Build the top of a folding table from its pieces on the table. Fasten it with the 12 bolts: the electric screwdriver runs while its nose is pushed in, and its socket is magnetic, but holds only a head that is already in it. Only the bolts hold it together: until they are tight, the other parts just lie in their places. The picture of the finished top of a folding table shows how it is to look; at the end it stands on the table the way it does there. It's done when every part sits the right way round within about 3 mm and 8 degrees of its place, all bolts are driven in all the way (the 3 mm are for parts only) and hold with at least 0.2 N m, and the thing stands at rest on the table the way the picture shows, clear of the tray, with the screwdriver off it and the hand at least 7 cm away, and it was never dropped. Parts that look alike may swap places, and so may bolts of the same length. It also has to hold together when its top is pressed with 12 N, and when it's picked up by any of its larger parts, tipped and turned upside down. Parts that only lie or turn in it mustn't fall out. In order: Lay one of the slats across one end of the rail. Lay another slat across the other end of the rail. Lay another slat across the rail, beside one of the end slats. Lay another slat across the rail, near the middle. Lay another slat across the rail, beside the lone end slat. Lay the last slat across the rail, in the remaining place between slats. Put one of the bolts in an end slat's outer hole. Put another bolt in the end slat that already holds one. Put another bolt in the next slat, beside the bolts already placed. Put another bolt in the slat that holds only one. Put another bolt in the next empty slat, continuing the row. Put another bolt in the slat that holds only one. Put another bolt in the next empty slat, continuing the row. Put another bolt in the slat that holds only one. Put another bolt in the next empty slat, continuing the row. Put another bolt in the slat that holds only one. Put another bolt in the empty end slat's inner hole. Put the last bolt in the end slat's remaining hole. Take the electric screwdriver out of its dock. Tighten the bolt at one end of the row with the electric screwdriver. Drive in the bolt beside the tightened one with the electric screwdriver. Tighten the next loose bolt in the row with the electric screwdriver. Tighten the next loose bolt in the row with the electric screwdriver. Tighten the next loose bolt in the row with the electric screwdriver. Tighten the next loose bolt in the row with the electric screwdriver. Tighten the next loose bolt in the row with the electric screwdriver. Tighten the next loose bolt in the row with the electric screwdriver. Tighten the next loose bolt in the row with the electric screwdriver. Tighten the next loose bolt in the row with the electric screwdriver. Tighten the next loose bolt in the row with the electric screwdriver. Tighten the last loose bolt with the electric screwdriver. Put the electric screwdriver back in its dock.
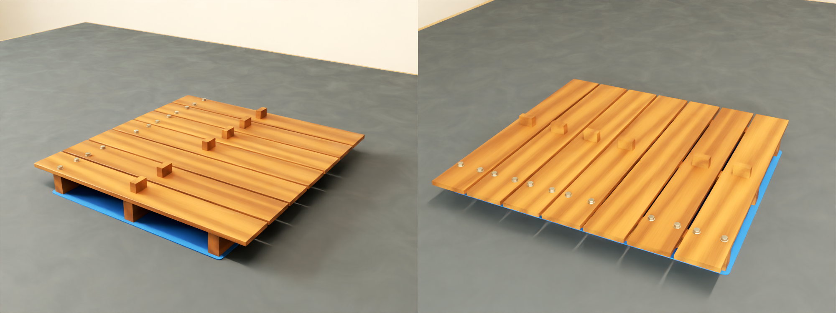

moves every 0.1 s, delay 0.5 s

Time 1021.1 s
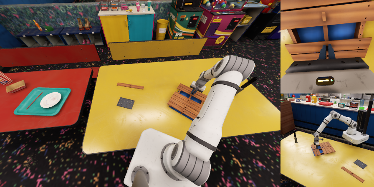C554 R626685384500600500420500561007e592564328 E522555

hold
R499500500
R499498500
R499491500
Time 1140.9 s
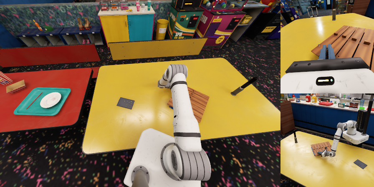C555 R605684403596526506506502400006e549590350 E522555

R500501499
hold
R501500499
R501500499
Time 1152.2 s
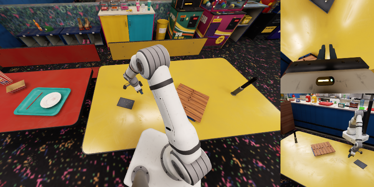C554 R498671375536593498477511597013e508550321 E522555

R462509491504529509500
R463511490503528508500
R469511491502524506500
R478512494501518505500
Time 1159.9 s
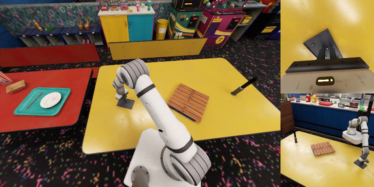C555 R461693368506600495566500576013e493565323 E522555

R500502499
hold
hold
hold
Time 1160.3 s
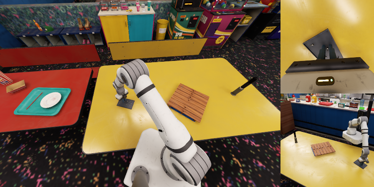C554 R461693368506600495566500576006e493565323 E522555

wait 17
R500501499
R500499500
R501493500
R502486500500499499500
R507482501500494498500
R513481502499489497500
R524483505498481495500
R534484506497475493500
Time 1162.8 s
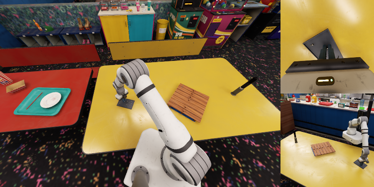C555 R461692368506600495565500576006e494565322 E522555

R539486508496471492500
R539486509496470492500
R539488508494469491500
R538489509493469491500
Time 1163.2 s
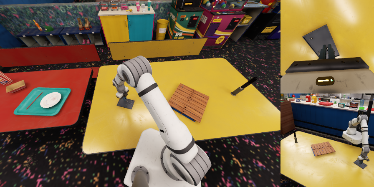C555 R466685369511599495553498585006e497559321 E522555

R539492509492470490500
R540494509491470490500
R540494509490471491500
R540493509489471491500
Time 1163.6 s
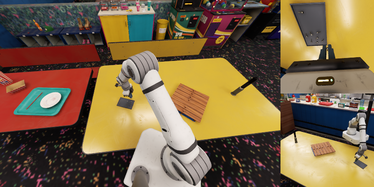C554 R482679372524597497513500599006e502555321 E522555

R539494509488472490500
R538495508488473490500
R538495508487473490500
R539494508485473490500
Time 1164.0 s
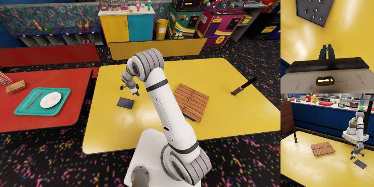C555 R498676375537593498471514595006e507554323 E522555

R539494507484474490500
R539495508483474490500
R539495508482475490500
R539496509482475489500
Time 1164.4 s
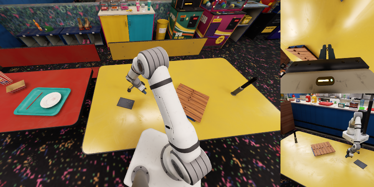C555 R514674379550587500440535572006e511554325 E522555

R539497508481476489500
R539497508480477489500
R539497507479478489500
R538497507478478489500
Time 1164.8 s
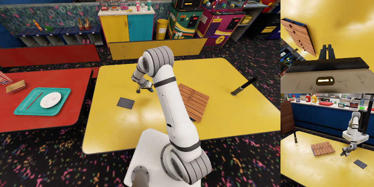C554 R530672382561579500426558535006e516555328 E522555

R538498507478479489500
R538499508478481489500
R538500508477482489500
R538501508476482489500
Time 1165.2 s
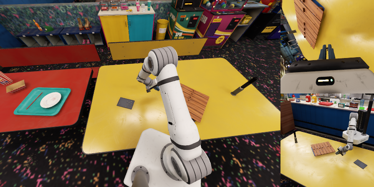C555 R546671385572569502431572491006e521557332 E522555

R538501508475483489500
R539502509474484488500
R539503509474485488500
R539504508473485489500
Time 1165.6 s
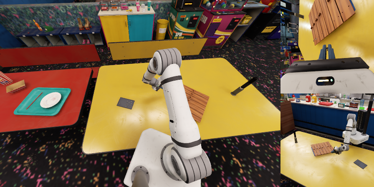C555 R562671388582558503451572450006e527561336 E522555

R540504508473486489500
R539504509473488488500
R536506508474490489500
R532508507477491490500
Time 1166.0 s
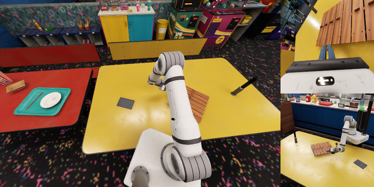C555 R578672392589545504477552418006e534568341 E522555

R524511504483493493500
R515513503489496495500
R507512502494498498500
R502509500
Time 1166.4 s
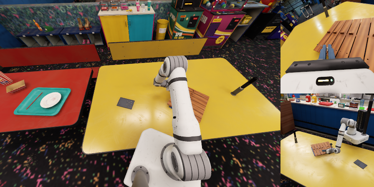C555 R594675395594532505498518402006e543576345 E522555

R500505499
R499502499
hold
hold
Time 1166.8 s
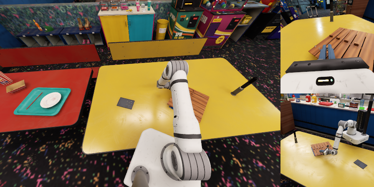C555 R601679397596526506506500400006e547584348 E522555

R500500500
hold
hold
hold
hold
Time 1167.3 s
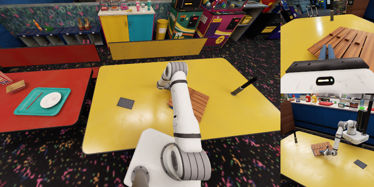C555 R601681397596527506506499400006e547585348 E522555

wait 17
R500501501500500499500
R500503502499500499500
R500504502
R500504501
R500504500
R500503500
R500502500
R500501501
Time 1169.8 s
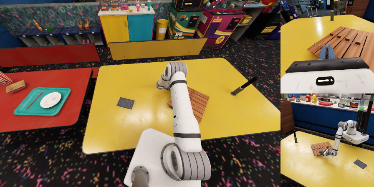C555 R601682397596526505506499400006e547586349 E522555

R499501501
hold
R499500500
R499501499
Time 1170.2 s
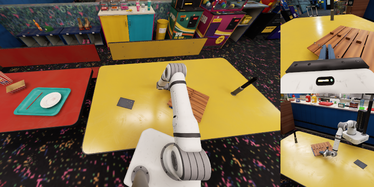C555 R601683398596526505506499400006e547588349 E522555

hold
R500501499
hold
R501500499
R501500500
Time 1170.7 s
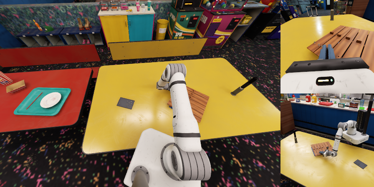C555 R601684398597526505506498400006e546588349 E522555

hold
R501501501
hold
R500502500
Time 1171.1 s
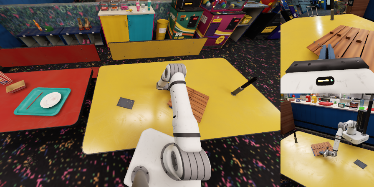C555 R601684397596526506506499400006e547588349 E522555

hold
R500502500
hold
R500502500
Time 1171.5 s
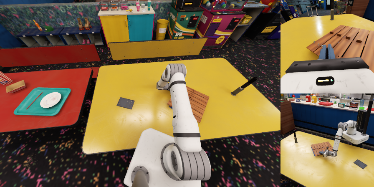C555 R601684398596526505506499400006e547589350 E522555

hold
hold
R500501500
hold
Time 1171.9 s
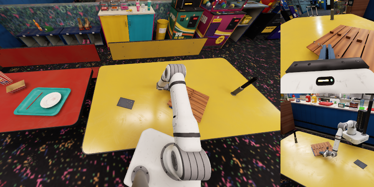C554 R601685398597525505506499400006e547589350 E522555

hold
hold
hold
hold
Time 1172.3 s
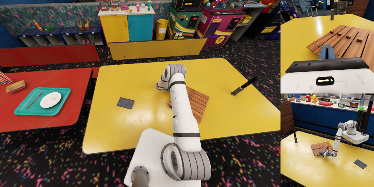C554 R601685398597525505506499400006e547589350 E522555

hold
hold
hold
hold
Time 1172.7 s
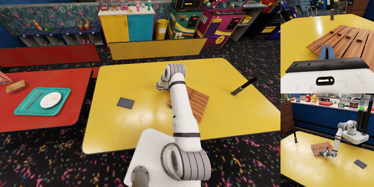C554 R601685398597525505506499400006e547589350 E522555

hold
hold
hold
hold
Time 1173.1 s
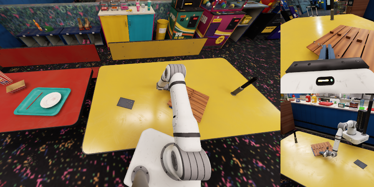C554 R601685398597525505506499400006e547589350 E522555

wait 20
R500501500500500500514
R500501500500500500505
hold
hold
hold
hold
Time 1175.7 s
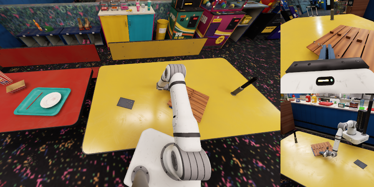C554 R601685398597525505506499400006e547589350 E522555

hold
hold
R500499499
R499495499
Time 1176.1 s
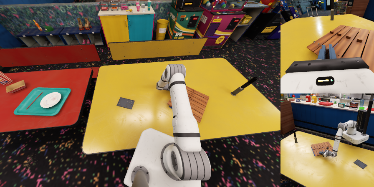C554 R601685398597525506506499400011e547589350 E522555

R499490500500500501500
R493486499503500502500
R487484497506501504500
R476484494509503508500
R466485492513505511500
R459487490515506512500
R456490489516507513500
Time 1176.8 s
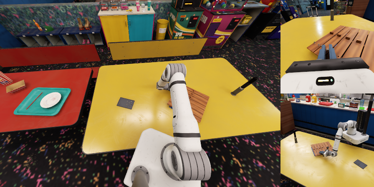C555 R601682397596526506506499400011e546585349 E522555

R455492489516508513500
R456493489515508513500
R455495489515509514500
R455496490515510514500
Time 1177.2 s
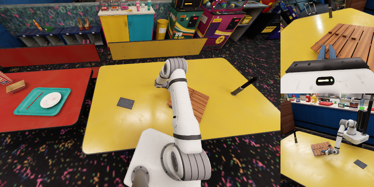C555 R590676395593536506501515401011e539573344 E522555

R455496490514510514500
R456496490513511513500
R456497490513512514500
R455499490513512514500
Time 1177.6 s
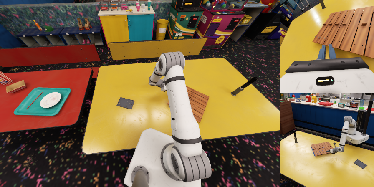C555 R572672390586551507486535407011e531563338 E522555

R456500490513512514500
R457501490512513513500
R457501491511514514500
R457501490510514514500
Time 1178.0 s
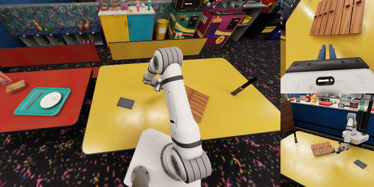C554 R553671386575565506465548420011e524556332 E522555

R456500489509514514500
R456500488509514514500
R456501489509515514500
R456502489508516514500
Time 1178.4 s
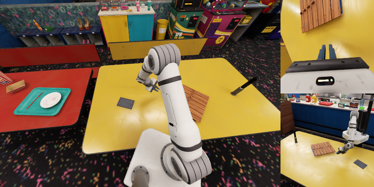C554 R535671382563578507442553438011e518551326 E522555

R456502489507516514500
R456503489506516514500
R457504489505516514500
R457504490505516514500
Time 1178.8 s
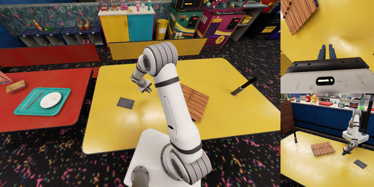C555 R517671377548588507422546459011e514547321 E522555

R456506489504517514500
R456508489504517514500
R457511489503517513500
R459512490502516513500
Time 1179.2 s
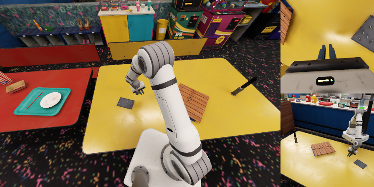C554 R499671373532595507407533483011e509546317 E522555

R466513492501513511500
R475513495501509508500
R485511497500505505500
R494507498500503503500
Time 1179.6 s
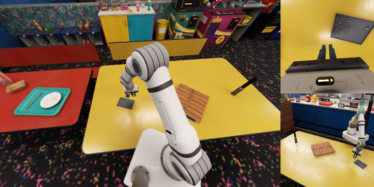C555 R481674368515599508401514508011e504547315 E522555

R499503499
hold
hold
hold
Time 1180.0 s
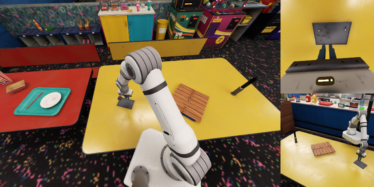C555 R468679366503600508403501525011e500550315 E522555

hold
hold
hold
hold
hold
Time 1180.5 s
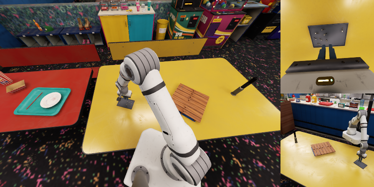C555 R467681365501600508404499527011e500550315 E522555

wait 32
R500502499500499500500
R500505498
R500510497500498500500
R499515495500497500500
R500518494500497500500
R500516495
R500512498500499500500
R500509499
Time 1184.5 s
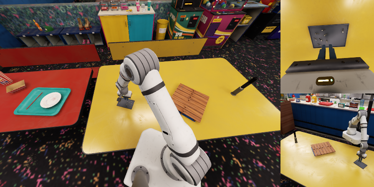C555 R467683365501600508403499525011e500551316 E522555

R500507499
R500505500
R500504501
R500504501
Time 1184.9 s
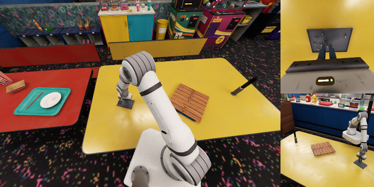C555 R467689363501600508402499522011e497555318 E522555

R500503500
R500503499
R500503500
hold
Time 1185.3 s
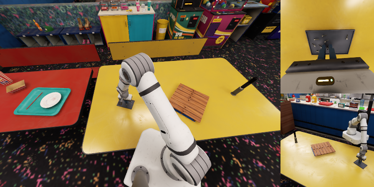C554 R467692363501600508402499522011e497557319 E522555

hold
R500502501500500500489
hold
hold
